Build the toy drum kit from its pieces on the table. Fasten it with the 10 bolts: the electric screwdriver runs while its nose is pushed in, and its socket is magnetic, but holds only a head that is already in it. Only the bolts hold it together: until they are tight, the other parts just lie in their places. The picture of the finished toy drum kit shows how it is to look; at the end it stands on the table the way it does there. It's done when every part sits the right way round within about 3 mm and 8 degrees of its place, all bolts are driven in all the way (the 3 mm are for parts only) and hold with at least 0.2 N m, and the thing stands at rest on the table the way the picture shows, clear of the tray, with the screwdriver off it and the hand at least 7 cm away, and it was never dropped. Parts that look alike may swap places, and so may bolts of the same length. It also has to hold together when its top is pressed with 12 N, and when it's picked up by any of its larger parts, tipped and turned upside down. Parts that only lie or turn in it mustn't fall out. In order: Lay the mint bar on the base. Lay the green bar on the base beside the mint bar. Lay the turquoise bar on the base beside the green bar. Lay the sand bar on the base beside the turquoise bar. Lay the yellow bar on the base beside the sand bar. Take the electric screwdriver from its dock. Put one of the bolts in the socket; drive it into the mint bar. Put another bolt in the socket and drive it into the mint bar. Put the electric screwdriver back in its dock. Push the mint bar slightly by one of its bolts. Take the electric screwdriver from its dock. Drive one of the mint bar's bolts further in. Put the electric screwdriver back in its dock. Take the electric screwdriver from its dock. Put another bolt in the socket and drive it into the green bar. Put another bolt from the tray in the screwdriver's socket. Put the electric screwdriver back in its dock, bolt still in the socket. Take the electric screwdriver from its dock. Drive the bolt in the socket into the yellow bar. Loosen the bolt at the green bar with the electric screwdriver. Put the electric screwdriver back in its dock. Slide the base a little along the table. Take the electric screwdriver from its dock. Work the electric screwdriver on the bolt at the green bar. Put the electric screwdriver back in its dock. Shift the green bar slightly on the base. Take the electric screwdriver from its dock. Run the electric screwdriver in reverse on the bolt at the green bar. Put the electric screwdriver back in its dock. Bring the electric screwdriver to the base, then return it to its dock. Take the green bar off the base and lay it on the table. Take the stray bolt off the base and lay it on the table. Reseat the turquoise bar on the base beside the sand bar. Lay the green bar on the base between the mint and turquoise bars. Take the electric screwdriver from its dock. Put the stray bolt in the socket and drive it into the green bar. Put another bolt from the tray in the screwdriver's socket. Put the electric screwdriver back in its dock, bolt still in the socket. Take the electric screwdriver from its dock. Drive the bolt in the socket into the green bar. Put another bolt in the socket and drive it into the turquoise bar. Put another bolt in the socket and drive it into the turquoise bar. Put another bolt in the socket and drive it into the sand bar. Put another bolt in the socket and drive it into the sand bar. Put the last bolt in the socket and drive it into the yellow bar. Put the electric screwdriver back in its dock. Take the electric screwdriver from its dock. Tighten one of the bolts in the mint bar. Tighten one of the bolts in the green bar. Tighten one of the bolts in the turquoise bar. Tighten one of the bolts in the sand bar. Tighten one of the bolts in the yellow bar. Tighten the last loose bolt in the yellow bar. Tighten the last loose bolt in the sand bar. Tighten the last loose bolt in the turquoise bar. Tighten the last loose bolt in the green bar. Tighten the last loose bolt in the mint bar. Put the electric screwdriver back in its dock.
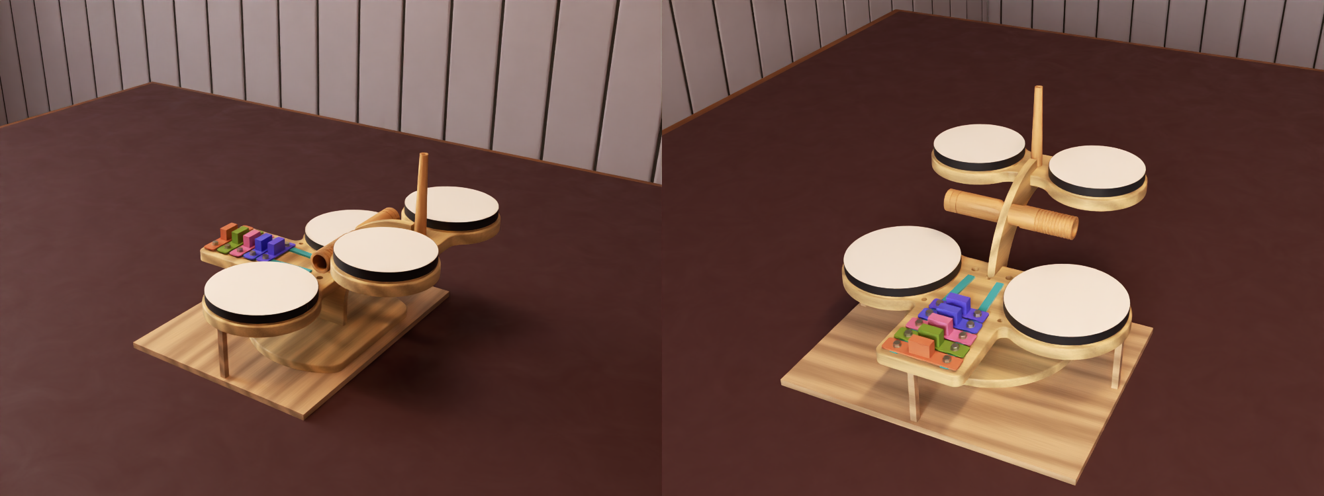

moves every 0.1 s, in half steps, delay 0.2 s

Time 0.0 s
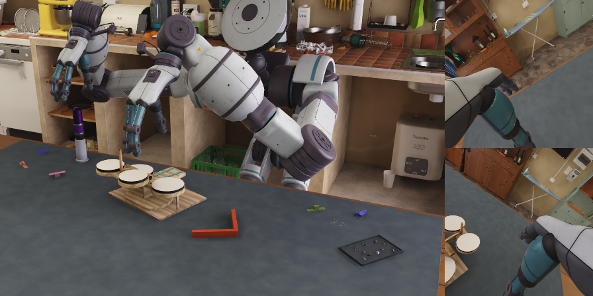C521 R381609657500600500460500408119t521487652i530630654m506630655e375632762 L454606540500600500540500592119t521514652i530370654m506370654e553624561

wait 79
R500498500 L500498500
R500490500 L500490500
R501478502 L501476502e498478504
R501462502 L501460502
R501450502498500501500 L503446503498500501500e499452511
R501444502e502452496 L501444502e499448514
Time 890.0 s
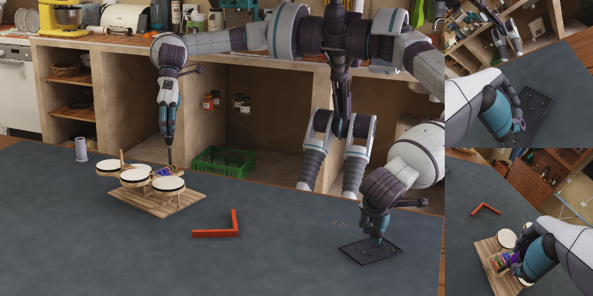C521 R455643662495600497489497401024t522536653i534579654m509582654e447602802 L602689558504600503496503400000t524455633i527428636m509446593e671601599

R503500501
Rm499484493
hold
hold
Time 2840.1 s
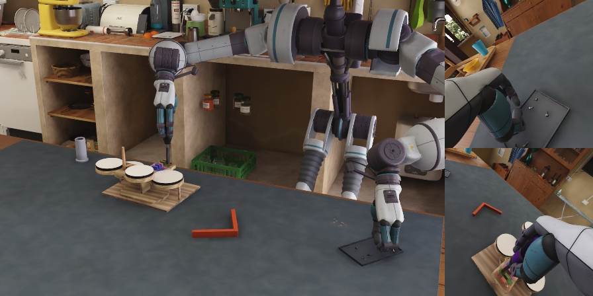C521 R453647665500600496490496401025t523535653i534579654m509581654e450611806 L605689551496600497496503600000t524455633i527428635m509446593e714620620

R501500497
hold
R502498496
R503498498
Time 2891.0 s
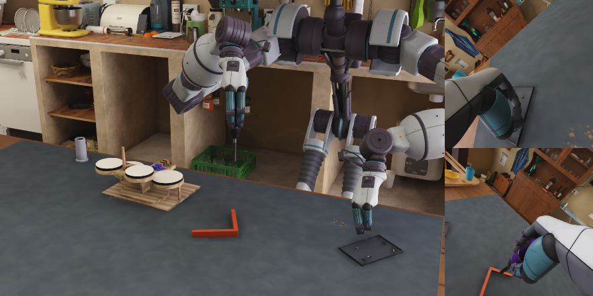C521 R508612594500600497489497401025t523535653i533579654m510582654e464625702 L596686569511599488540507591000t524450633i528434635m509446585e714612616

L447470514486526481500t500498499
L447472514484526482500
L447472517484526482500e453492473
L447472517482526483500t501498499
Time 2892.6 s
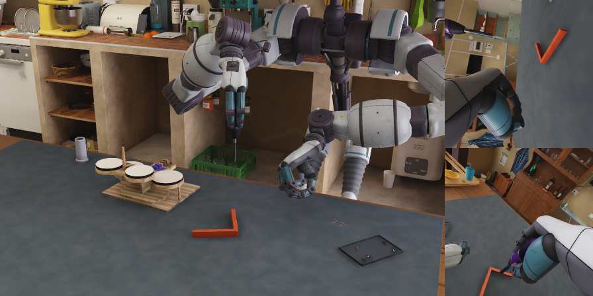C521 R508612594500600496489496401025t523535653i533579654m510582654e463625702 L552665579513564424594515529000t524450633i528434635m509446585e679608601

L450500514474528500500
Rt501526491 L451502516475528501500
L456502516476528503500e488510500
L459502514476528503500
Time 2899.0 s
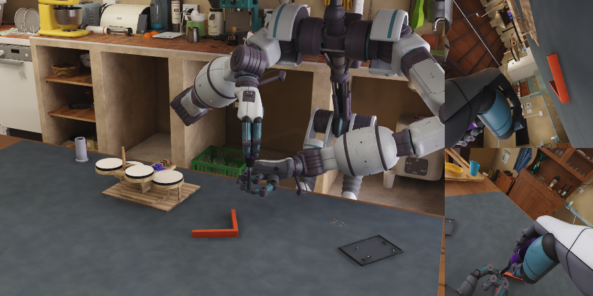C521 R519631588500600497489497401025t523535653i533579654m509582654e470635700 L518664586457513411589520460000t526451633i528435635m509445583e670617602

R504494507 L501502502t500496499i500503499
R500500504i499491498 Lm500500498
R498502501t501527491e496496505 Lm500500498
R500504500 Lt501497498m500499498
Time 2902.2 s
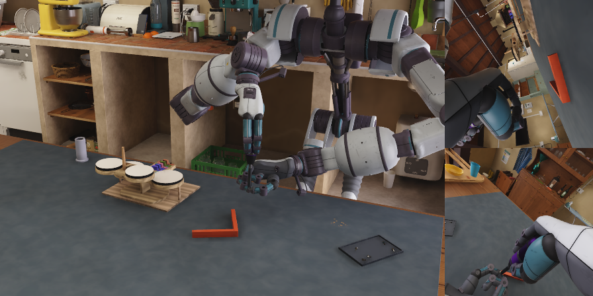C521 R520628588500600497489497401025t523535653i533579654m509581653e470633699 L519664586457513411589520460000t524450633i528435635m509445580e670618602

R500478500
L500500500
hold
R499498503
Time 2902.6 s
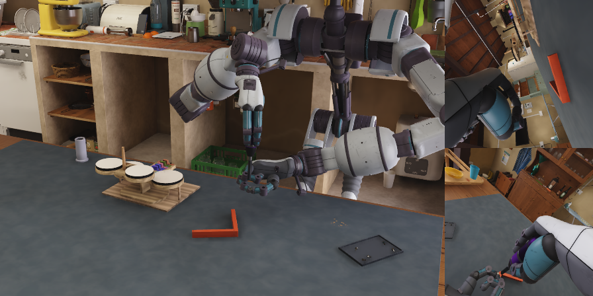C521 R519623588500600497489497401025t523535653i533579655m509582653e470631698 L519664587457513411589520460000t524450633i528435635m509445581e670618602

Li500502499
Lm500500501
hold
hold
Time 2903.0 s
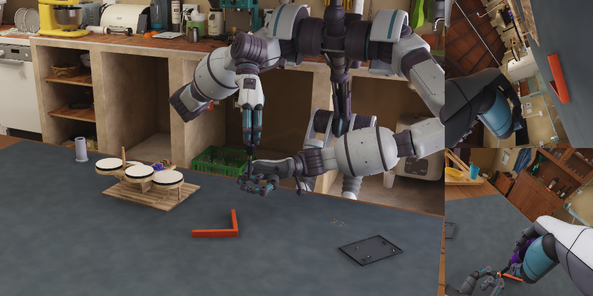C521 R519623589500600497489497401025t523535653i533579655m509582653e469631698 L519664586457513411589520460000t524450633i528434635m509445582e670618602

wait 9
R502502499 Lt502497499
R502510496
R504522495
R504530495
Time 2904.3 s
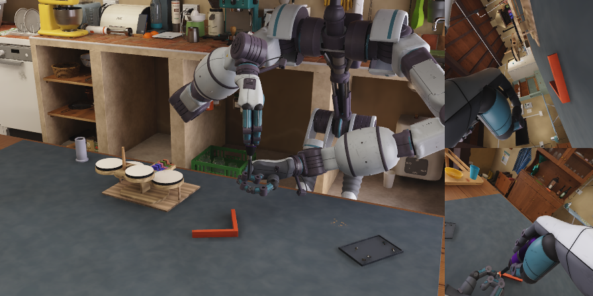C521 R519624589500600497489497401025t523535653i533579655m509582653e470632698 L519664586457513411589520460000t525450633i528434635m509445582e670618602

R504528495e501510509 L500500500
R503520498
R502512499 L500498500
R502510499
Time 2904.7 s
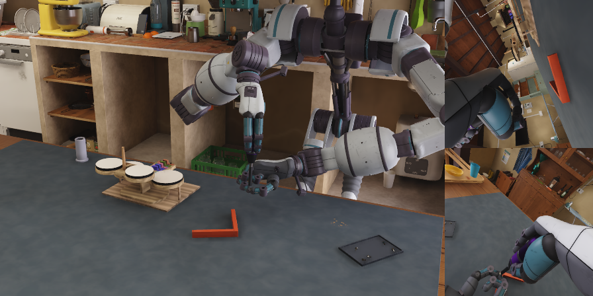C521 R520630587500600497489497401025t523535653i533579655m509582653e470634699 L519664586457513411589520460000t525450633i528434635m509445582e670618602

R502508499
R503508501t500525492 Lt500497498
hold
hold
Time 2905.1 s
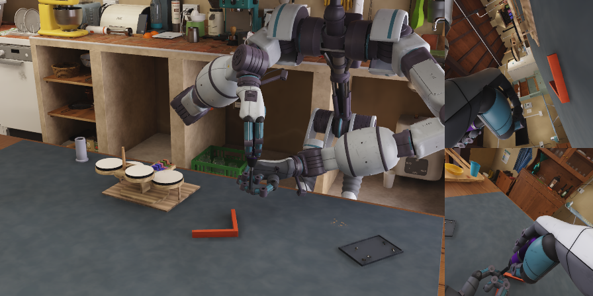C521 R521632587500600497489497401025t523535653i533579655m509582653e471635700 L519664586457514411589520460000t527450634i528434635m509445582e670618602

Lm500500499
Lm500500498
Lm500500497
R500504500 Li500503498
hold
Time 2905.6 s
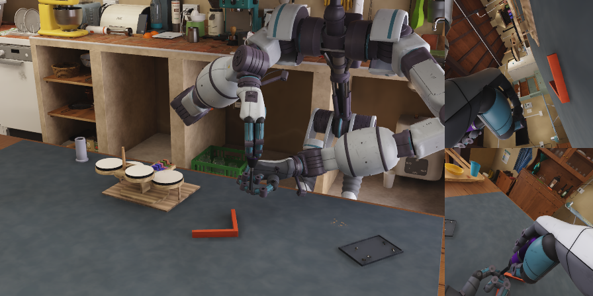C521 R521632587500600497489497401025t523535653i533579655m509582653e471635700 L519664586457513411589520460000t527450633i528434635m509445580e670618602

hold
R500498500
R498488501t500526491 Lm500499499
R499484503
R500488504
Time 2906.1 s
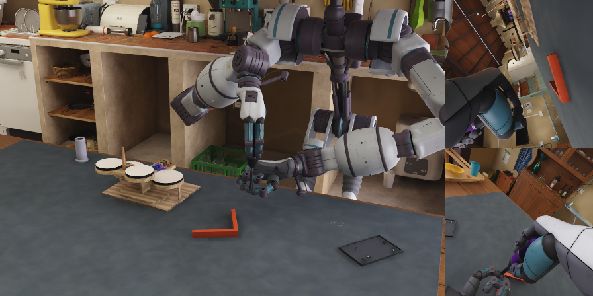C521 R521631587500600497489497401025t523535653i533579655m509582653e471634699 L519664586457513411589520460000t527450633i528434635m509445579e670618602

R502494503 Lm500501501
R501500502 Li500502499m500501502
R502502499t500525492i498491497 Lm500501503
R502504499
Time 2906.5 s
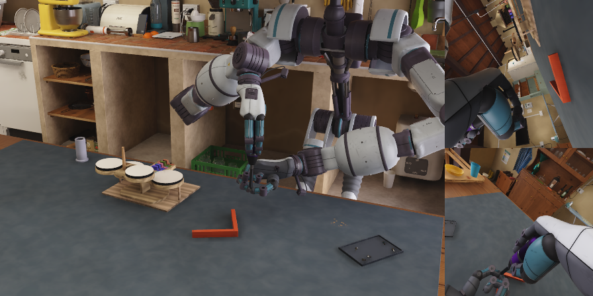C521 R521630588500600497489497401025t522535653i533579655m509582654e470634699 L519664586457513411589520460000t526450633i528434635m509444579e670618602

R500504500
R500506500
R500508500 L501498502498500501500
R500510500 L501498502494500501500
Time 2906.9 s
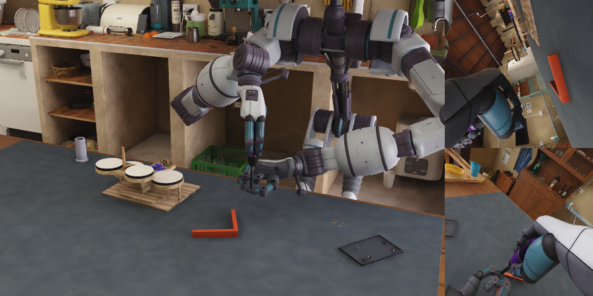C521 R521631587500600497489497401025t522535653i533579654m509582653e471635700 L519664586457514411589520460000t526450633i528434635m509445581e670618602

R501512502t501526491 L500498500491500501500t499497498
R501512502m500484494 L500498500490500499500e493498497
Rt501527491i499490497 L500496500487500494500
L500496500489500486500
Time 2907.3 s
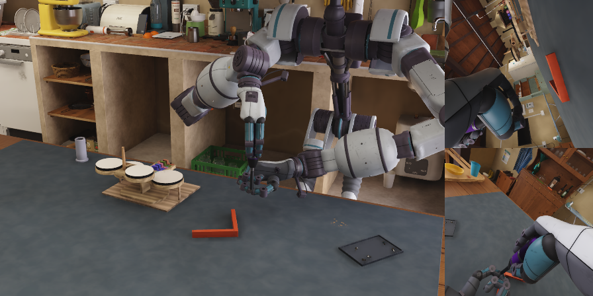C521 R521632587500600497489497401025t522535653i533579654m509582653e471636700 L519664586457509410589519459000t526450633i528434635m509445581e670619603

L500494500491500482500
L498494501492500479500i500502499
R500506500 Lt498497499
Rt501526491 L500496500503500505500e501502502
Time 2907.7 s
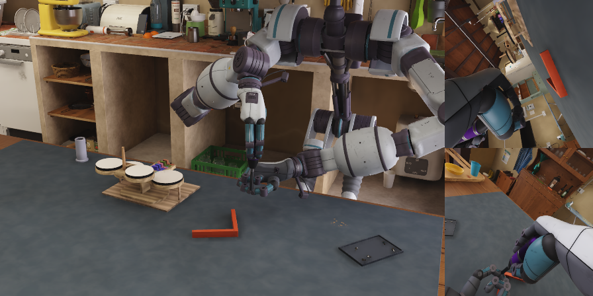C521 R521633587500600497489497401025t522535653i534579654m510582654e471636700 L519664586458506410591504458000t527450633i528435635m509445581e668614601

L500498500510500520500
L500496500512500528500
Rt501527491 L499498503512500528500
L501496502510502524500e508534514
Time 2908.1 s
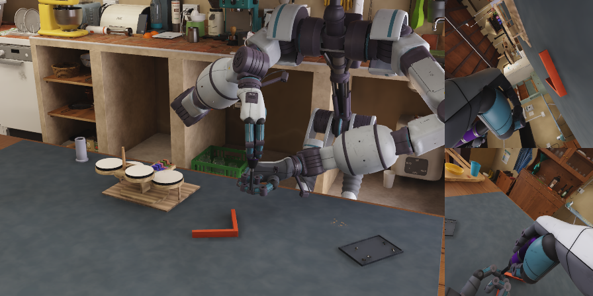C521 R521633587500600497489497401025t522535653i534579654m510582654e471636700 L518664586457507410590512458000t526450633i528435635m509445581e669619602

R498502501 L500496500508502514500
R498498501 L502496499504500500500
R499494503t502527491 L500494500503500489500
R501494502 L501496502504500483500
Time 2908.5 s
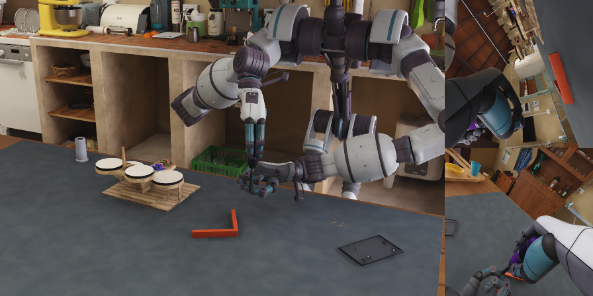C521 R521632587500600497489497401025t522535653i534579654m510582654e471635700 L518664586456508411587527459000t526450633i528435635m509445582e671623604

R500494500 L501496502504500488500
R500494500 L501498502503500493500
R498490501
R500484500
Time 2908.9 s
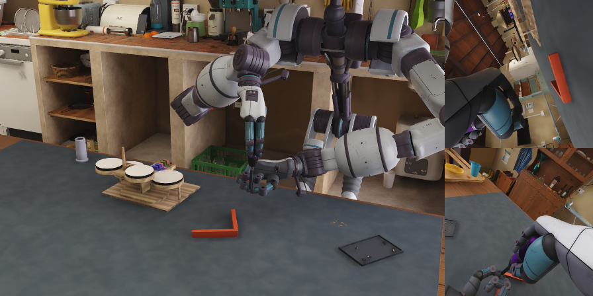C521 R521631587500600497489497401025t523535653i534579654m510582654e471635699 L518663587457513411589520460000t525450633i528435635m509445582e670618602

R501476502
R503466501t502526491i498491497 Li500503499
R503466501 L500502500t500497498
R502472499 Lt501496498i501503499m500500499
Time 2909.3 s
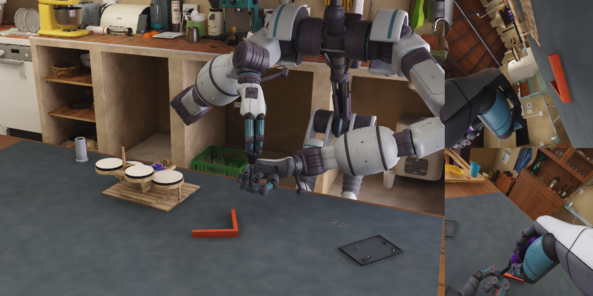C521 R521627588500600497489497401025t523535653i534579654m510582654e471633698 L518663587457513411589520460000t524449633i528435635m509445582e670618602

R500482500 Lm500499498
R500490500i498490497
R501496502 L501500502t500496498i500502499
Rt501527491 Lm500501501
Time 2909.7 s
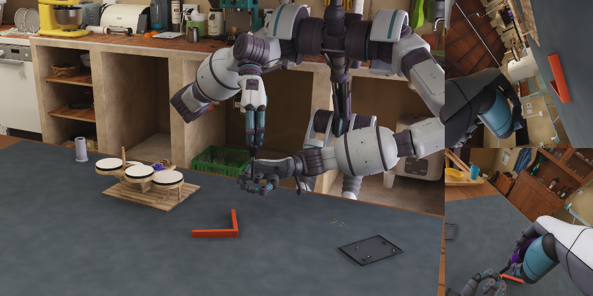C521 R521623587500600497489497401025t523536653i533579654m510582654e471631696 L518664586457513411589520460000t524449633i529436635m509444580e670618602

Lm500501502
Li500503499
hold
Rt501526491 Li500502499
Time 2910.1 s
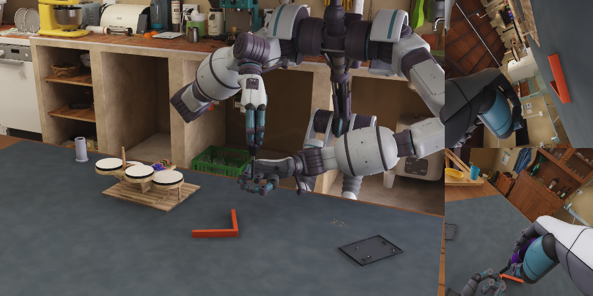C521 R521623588500600497489497401025t523536653i533579654m510582654e471631696 L519664587457513411589520460000t524449633i528436635m509445581e670618602

Lm500500501
Lm500500502
hold
Li501503499
Lm500500499
Li500502499
Lm500500501
R498496501
R493488507
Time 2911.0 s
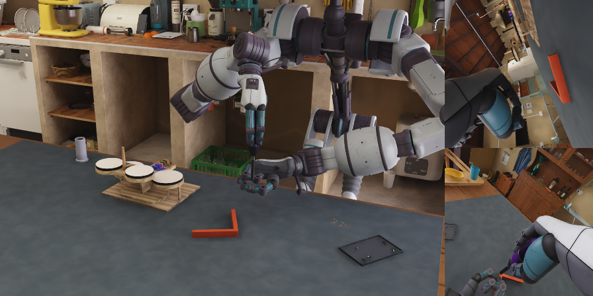C521 R521623588500600497489497401025t523535653i533579654m510582654e471631696 L519664587457513411589520460000t524449633i528436635m509445583e671618602

R484480517e484486512
R472472531
R457470545
R444472561
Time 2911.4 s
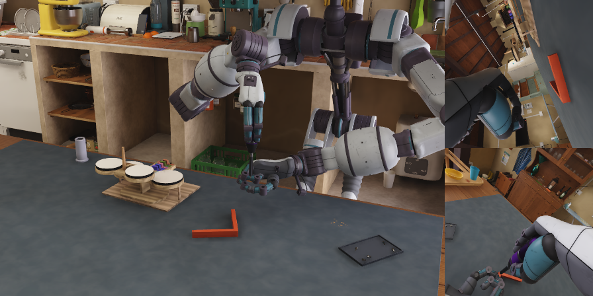C521 R517619592500600497489497401025t523535653i533579654m510582654e468629699 L519664587457513411589520460000t524449633i528436635m509445584e670618602

R434478572500500500500
R429492575 L501500502500498500500t501499499i500499500m500500502
R428504573500500500500 L506500501502496499500t500503499i499495500m500500503
R432512568500500500500 L515498498506486499500t500506500i499493501
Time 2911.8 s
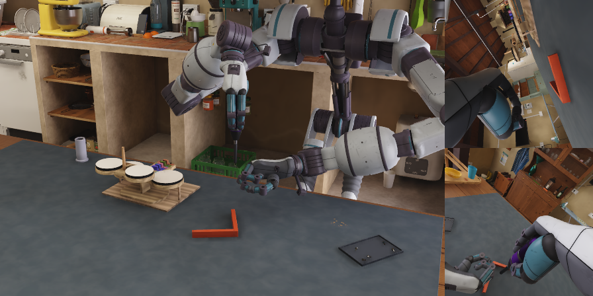C521 R505616605499600496489496401025t523535653i533579654m510582654e459629713 L519664587457513411589520460000t524449633i528436635m509445584e670618602

R437514565 L526496493512472497500m500500503e489496497
R439520569500500500500m499483493 L540496492520456495500m500500503
R438524571 L550494490526444493500m500500503e468506498
R434528572499500498500 L557498490532436494500m500500503
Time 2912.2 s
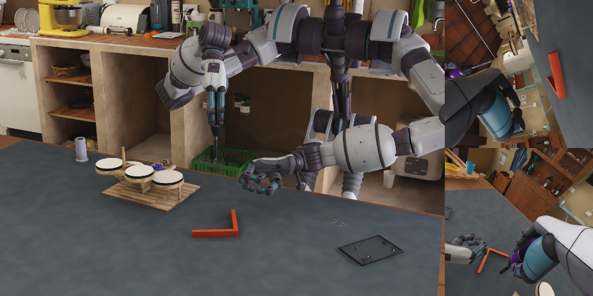C521 R491620619499600495489495401025t523535653i533579654m510582654e452630733 L525663585474522406595521479000t524455633i527429636m509445588e669618602

R430530569e478488620 L561498488531434497500m500500503e457522503
R433530567 L563500487533432501500
R437524565500502500500 L562498485533430503500m500500502e455530507
R439524564 L561498488531430509500
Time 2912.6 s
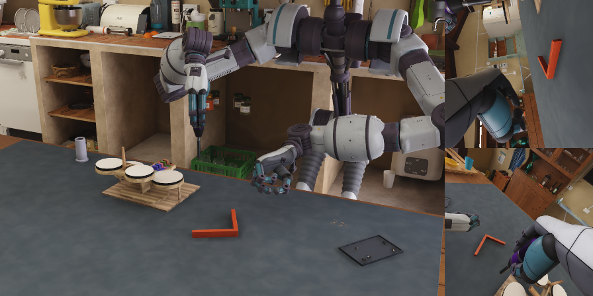C521 R477626633500600494489494401025t523535653i533579654m510582654e448628757 L539664582516544412595519527000t524455633i527428636m509446592e663622603

R440524566 L559498489529432513500
R442522566 L564498489527430516500e475534513
R446518562500500500500 L564500486522434517500
R464512541 L546500488515452512500
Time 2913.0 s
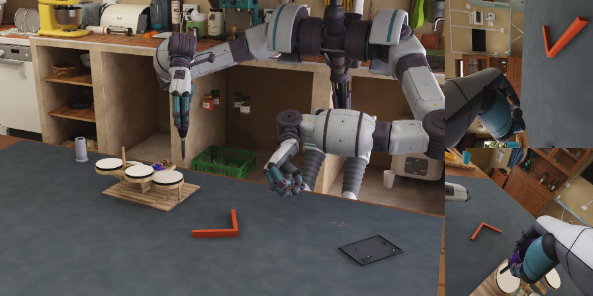C521 R463632649500600494489494401025t523535653i533579654m510582654e446621780 L555665581550566444565515575000t524455633i527428636m509446593e657629605

R480506522500500500500 L528500492507472507500
R490504511 L516500495503484505500
R490504511 L513500494503486505500e497498499
R490504514 L507498496503488505500e493452478
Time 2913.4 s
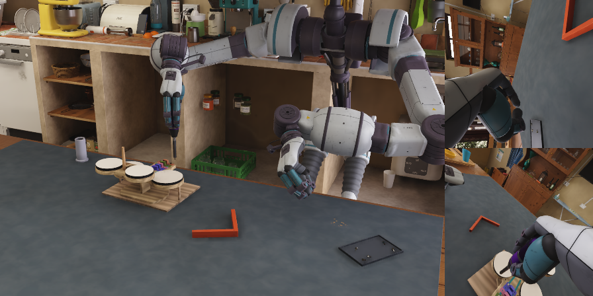C521 R459634653500600494489494401025t523535653i533579654m510582654e447615791 L561665580555572458549513586000t524455633i527428636m509446593e657633607

R490504514 L510498496503488505500e492394458
R489504512 L517496494503486505500e496396463
R489504512498500501500 L521496492505484504500e502442480
R490504514 L518500496506486506500e502472492
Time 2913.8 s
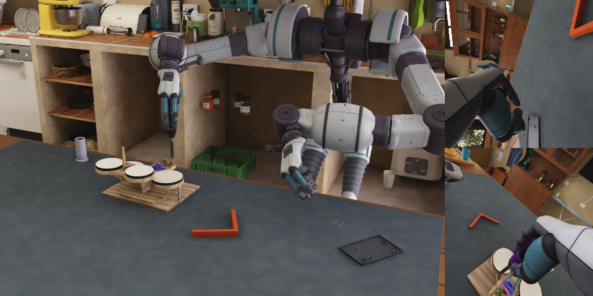C521 R457635656500600494489494401025t523535653i533579654m510582654e447612795 L563665579556574464540514590000t524455633i527428636m509446593e656617601

R491502512i499491497 L514500496506486506500e502472492
R486504516e500460526 L516498495504484507500e501460490
R481510519e499436536 L522504493504480510500e505458490
R475508525e501436539 L528504492505476511500e510458489
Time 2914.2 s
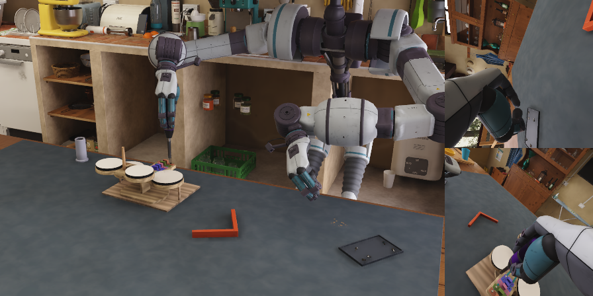C521 R455637658500600493489493401025t523535653i534579654m510582654e447607800 L567665578557578473530512595000t524455633i527428636m509446593e656611599

R478510525499500498500t501527491e507464534 L531506493506474513500e512466493
R477510524e511502526 L531506493505472511500e514474496
R474510526 L543510490503462517500e524474497
R468514532 L564528486504446526500e545484500
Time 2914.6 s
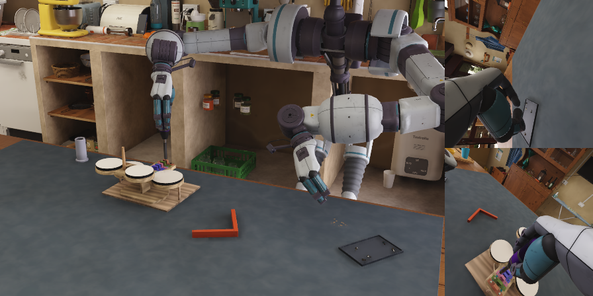C521 R450639663500600492489493401025t523536653i534579654m510582654e448599806 L573666577553583485511511599000t524455633i527428636m509446593e659603598

R473512529 L581534483501434532500e564498505
R482504521 L587534484496432535500e571496508
R493502511 L583538486492434533500e564480508
L576536486489434528500e553464505
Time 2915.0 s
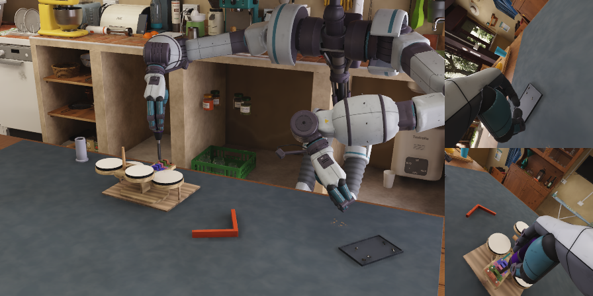C521 R444642669501600492489492401025t523536653i534579654m510582654e452610811 L589675575533594506461508592000t524455633i527428636m509446593e671601598

L574540487485434526500e547456504
R498500501 L579546491481434526500e548458505
L578542494479438523500e554480511
L570536494481444519500
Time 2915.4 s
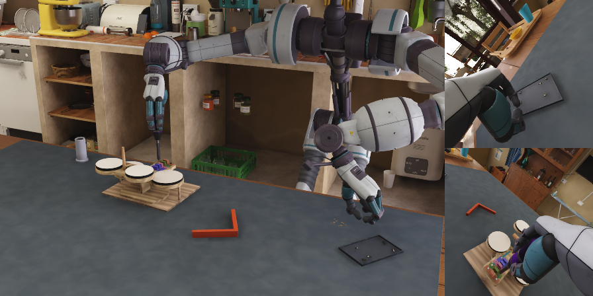C521 R444642669501600493489493401025t523536653i534579654m510582654e452610811 L604684572510599504422505562000t524455633i527428636m509446593e682593599

L552530496487458513500
L533518496491472508500
L515506498493484504500
L504502500
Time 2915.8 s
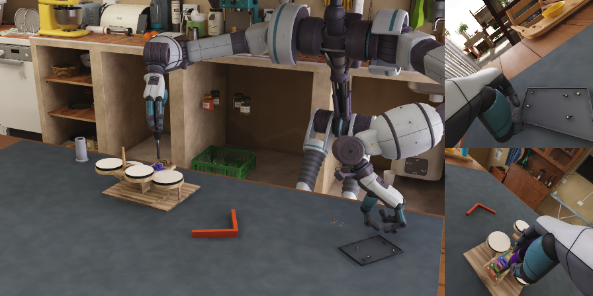C521 R444642669500600493489493401025t523536653i534579654m510582654e452610811 L614689571501600497408502539000t524455633i527428636m509446593e691596603

hold
hold
hold
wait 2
Rm498483492
